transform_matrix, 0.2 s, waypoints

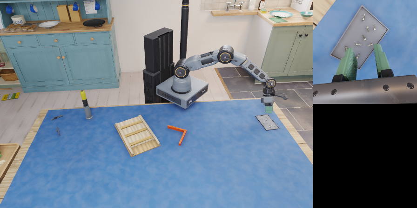R 656 185 94, 36 -23 -90, 12 -95 29, 34. Base. Camera 910 -1187 1085, -54 58 -61, 74 67 -3
matrix: 0.925 0.122 0.361 0.656 0.217 -0.948 -0.234 0.185 0.313 0.294 -0.903 0.094; gripper: 0.034
base: 0.000 0.000 0.000

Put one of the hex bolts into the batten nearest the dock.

matrix: 0.736 0.517 0.436 0.649 0.670 -0.646 -0.366 0.187 0.092 0.562 -0.822 0.091
